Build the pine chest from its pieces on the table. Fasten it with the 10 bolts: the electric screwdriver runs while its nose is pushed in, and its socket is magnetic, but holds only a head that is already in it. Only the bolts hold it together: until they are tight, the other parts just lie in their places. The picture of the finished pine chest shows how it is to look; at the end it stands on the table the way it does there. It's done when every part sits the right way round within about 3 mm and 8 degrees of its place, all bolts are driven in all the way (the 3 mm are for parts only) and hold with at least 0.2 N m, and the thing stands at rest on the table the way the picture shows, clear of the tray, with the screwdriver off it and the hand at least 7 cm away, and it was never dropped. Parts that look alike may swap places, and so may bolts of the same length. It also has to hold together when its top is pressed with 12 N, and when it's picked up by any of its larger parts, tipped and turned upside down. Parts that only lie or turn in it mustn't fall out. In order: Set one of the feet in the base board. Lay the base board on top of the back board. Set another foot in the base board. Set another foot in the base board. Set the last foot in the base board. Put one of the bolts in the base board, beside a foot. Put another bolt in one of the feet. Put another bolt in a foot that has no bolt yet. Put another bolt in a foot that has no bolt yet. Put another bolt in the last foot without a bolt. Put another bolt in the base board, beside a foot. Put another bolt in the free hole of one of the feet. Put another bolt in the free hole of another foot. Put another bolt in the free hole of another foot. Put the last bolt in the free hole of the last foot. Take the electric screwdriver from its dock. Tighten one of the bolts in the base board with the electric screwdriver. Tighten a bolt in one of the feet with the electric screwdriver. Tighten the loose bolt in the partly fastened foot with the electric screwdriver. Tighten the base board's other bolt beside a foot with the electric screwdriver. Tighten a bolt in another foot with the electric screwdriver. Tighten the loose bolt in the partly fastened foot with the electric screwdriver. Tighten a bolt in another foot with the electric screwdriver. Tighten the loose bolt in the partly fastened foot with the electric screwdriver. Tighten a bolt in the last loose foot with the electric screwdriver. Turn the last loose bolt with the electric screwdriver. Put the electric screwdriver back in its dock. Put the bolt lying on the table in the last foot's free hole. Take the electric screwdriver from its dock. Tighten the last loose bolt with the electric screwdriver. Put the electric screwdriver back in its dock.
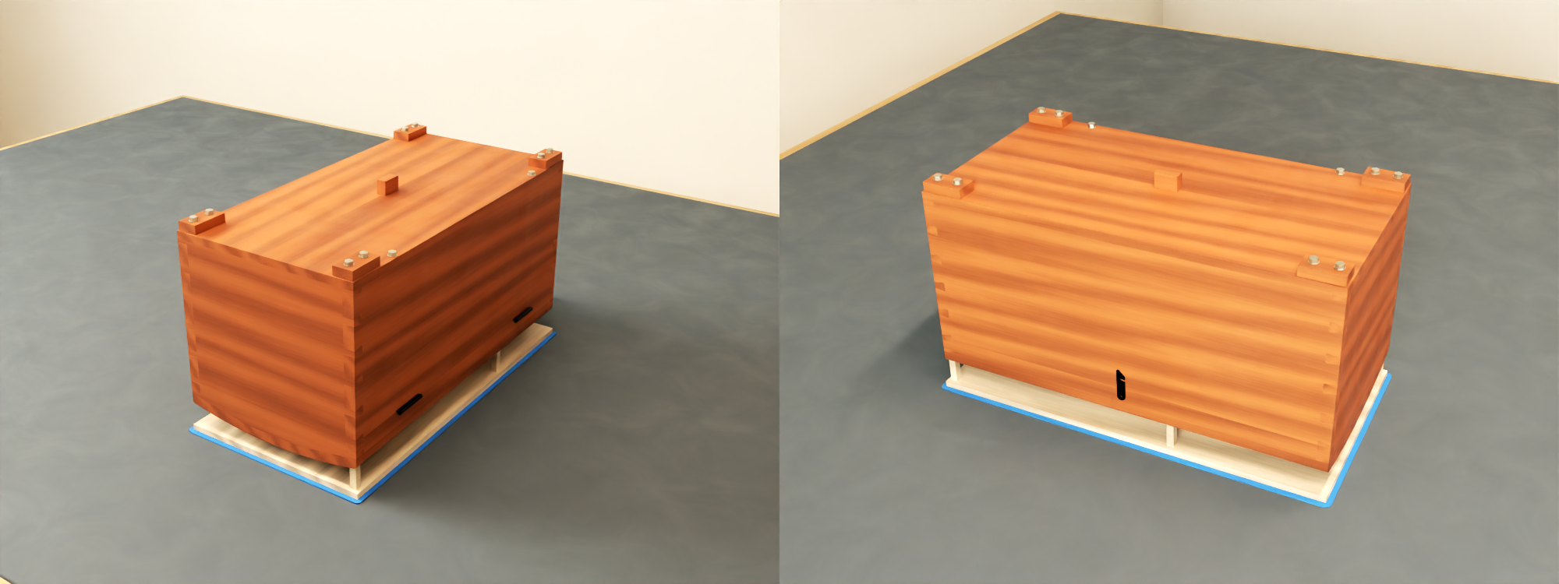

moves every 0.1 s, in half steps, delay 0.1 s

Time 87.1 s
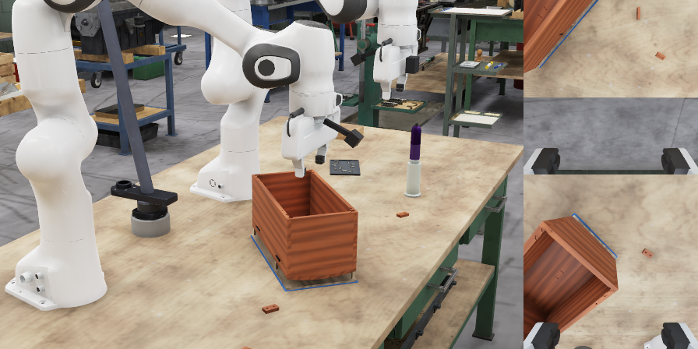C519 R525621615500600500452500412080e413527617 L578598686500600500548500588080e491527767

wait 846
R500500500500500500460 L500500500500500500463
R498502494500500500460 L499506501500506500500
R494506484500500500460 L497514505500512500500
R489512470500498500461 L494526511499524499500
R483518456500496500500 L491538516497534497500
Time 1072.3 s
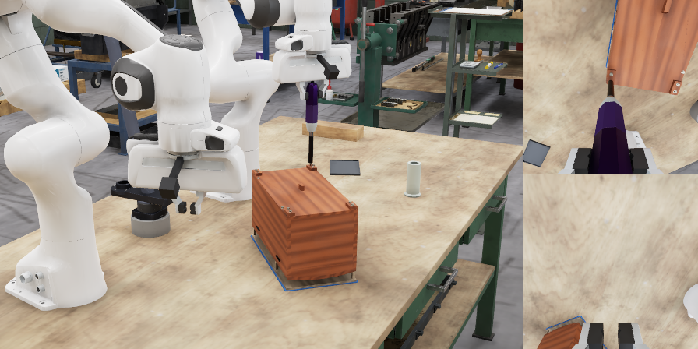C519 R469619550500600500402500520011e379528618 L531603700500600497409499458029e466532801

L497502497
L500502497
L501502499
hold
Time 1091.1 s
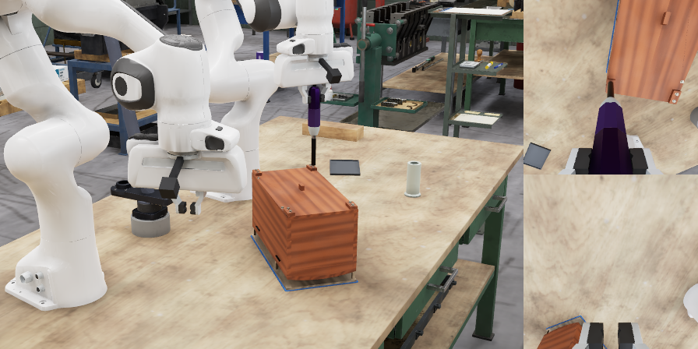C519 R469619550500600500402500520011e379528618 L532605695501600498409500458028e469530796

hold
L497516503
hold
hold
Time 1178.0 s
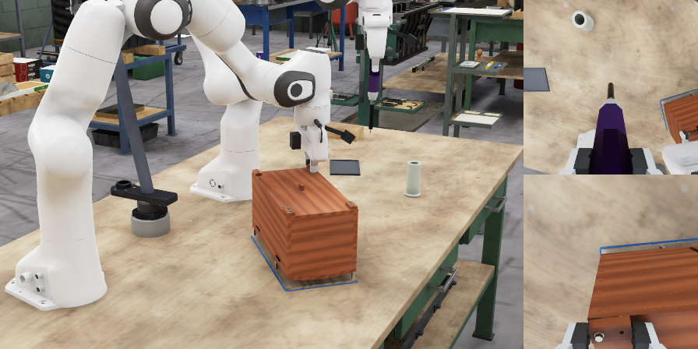C519 R531648698500600500516500401031e442543639 L576595750503600500491501400028e462531793

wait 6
R500500500500502500514
R500500500500502500511
hold
hold
hold
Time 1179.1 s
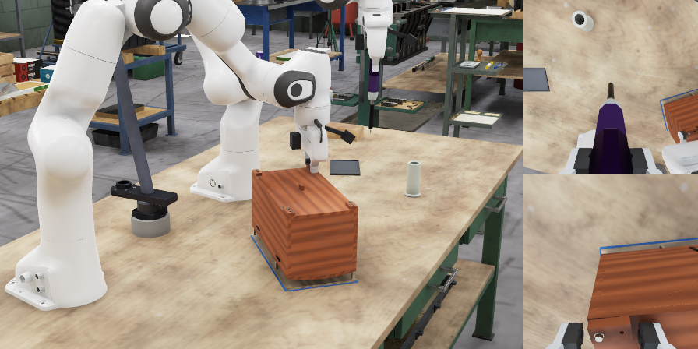C519 R531648698500600500515500401042e442543639 L576595750503600500491501400028e462531793

hold
L499498499
L495498494
R500498500 L491498487500502500500
R500496500 L483498478500504500500
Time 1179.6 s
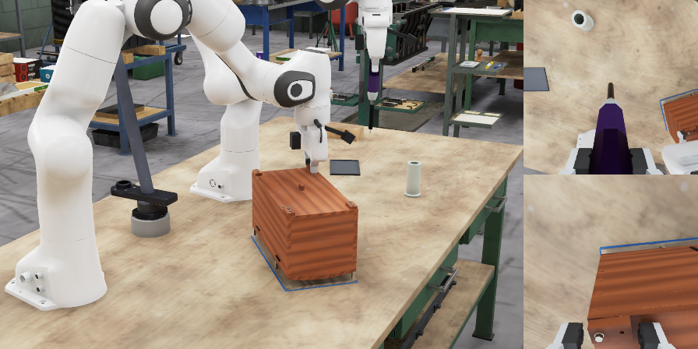C519 R531648698500600500515500401042e442543639 L575595749503600500491501400028e462531793

R500492500 L474498467500508500500
R499486499 L464498457500512500500
R498482494 L458500447500516500500
R492476485 L453498438499520499500e484508509
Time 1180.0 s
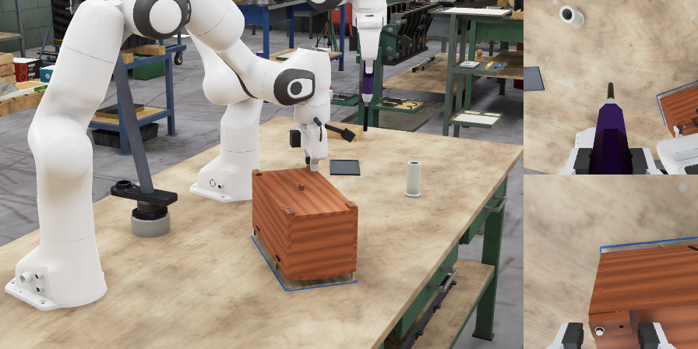C519 R530645697500600500515500401042e441542638 L569595742503600500484501401028e459532795

R488474471 L447498432499526499500
R483470454 L444496432500532500500
R477472435 L443496430500538500500
R468472419500502500500 L443498430500544500500
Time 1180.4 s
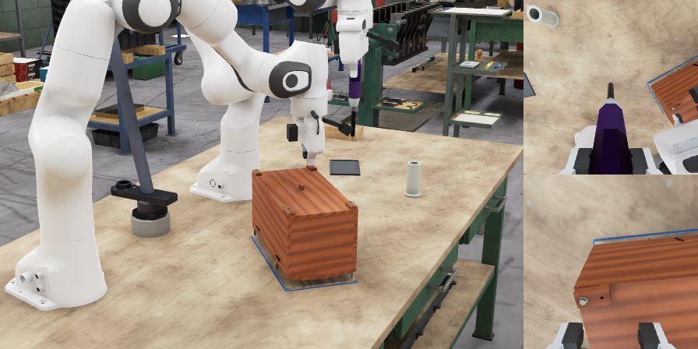C519 R527640690500600500515500401042e434536634 L558595728504600499464501407028e458534798

R461476409 L443500430499548499500
R459480400500504500500 L444500432499552501500
R458480398 L444500432499556501500
R457480394499504501500 L446500433499558501500e524496506
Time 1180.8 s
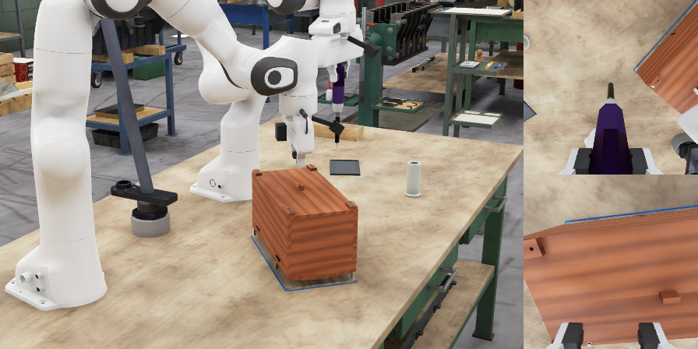C519 R519635670501600500513500401042e420529626 L546595713504600498433501426028e462534802

R458482393499506501500 L450502438499556499500
R458484393500508503500 L458504447499552499500
R458484396500508503500 L464508457499544501500
R458486396499508501500e437494468 L472510466499534501500
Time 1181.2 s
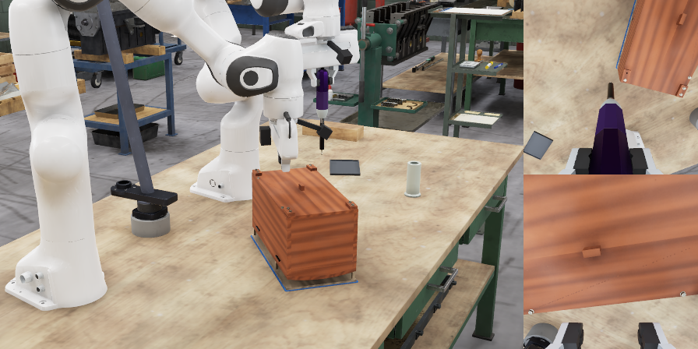C519 R510631648501600500509500400042e406526619 L536596701503600496409501458028e467532802

R457486394499508501500 L482510476500524500500
R457488394499510501500 L490510485500516500500
R457488394499510501500 L495508494
R457490394499512501500 L499506499499502501500
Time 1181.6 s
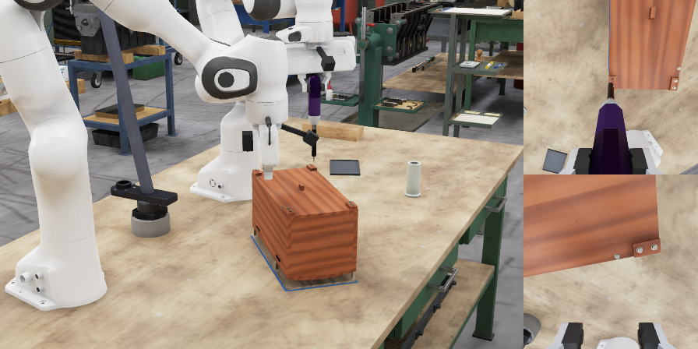C519 R501629626501600500503500400042e392526614 L532599696502600495404501474028e470531801

R458488393499514501500 L500502500
R458486393499514501500
R457484391499516501500 L500498500
R457486391499518501500
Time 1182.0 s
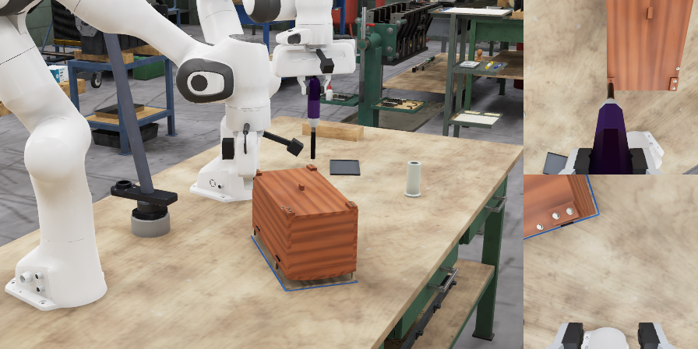C519 R491626604500600500494500400042e381528612 L532600696501600495403500474028e470532801

R458486393499520501500
R457488394499520501500e473508500
R457488394499522501500
R458486393499526501500
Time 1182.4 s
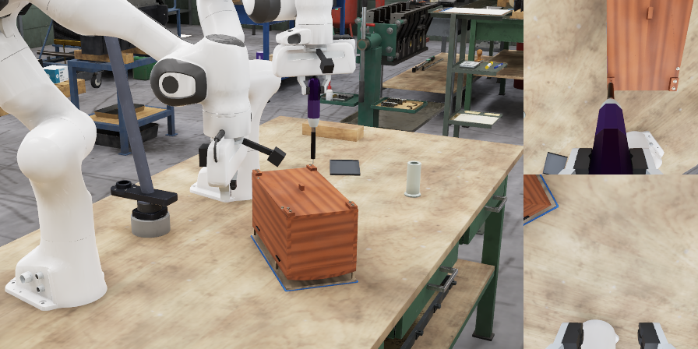C519 R482623582500600501480501402042e374529613 L532600696501600495403500474028e470532801

R461484393499530501500
R463486399499530501500
R466488410499528501500
R472490426499524501500
